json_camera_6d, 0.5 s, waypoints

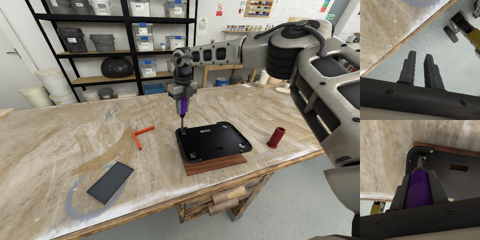R 11 -43 542, 0 82 57, 82 -33 47, 29. L -382 161 211, 0 82 58, 82 33 -47, 16. Base. Head -20 35. Camera 485, 0 -82 -57
{"right": {"position": [0.011, -0.043, 0.542], "rotation": [-0.578, -0.471, 0.667, 0.816, -0.330, 0.474], "gripper": 0.029}, "left": {"position": [-0.382, 0.161, 0.211], "rotation": [0.571, -0.472, 0.671, 0.821, 0.330, -0.466], "gripper": 0.016}, "base": [0.000, 0.000, 0.000], "head": [-0.351, 0.612]}

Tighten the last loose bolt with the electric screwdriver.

{"right": {"position": [0.011, -0.047, 0.539], "rotation": [-0.577, -0.470, 0.668, 0.817, -0.329, 0.475], "gripper": 0.000}, "left": {"position": [-0.382, 0.161, 0.212], "rotation": [0.571, -0.472, 0.672, 0.821, 0.330, -0.466], "gripper": 0.016}, "base": [0.000, 0.000, 0.000], "head": [-0.349, 0.612]}
